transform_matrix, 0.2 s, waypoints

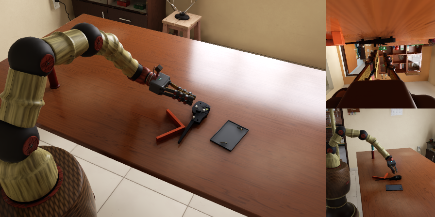R 720 108 66, 49 -85 -18, 87 49 2, 16. Base. Camera 56 -720 901, 41 64 -65, 84 -54 0
matrix: -0.074 0.869 0.489 0.720 0.164 0.494 -0.854 0.108 -0.984 0.017 -0.179 0.066; gripper: 0.016
base: 0.000 0.000 0.000

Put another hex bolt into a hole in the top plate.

matrix: -0.070 0.879 0.471 0.717 0.299 0.469 -0.831 0.092 -0.952 0.083 -0.296 0.079
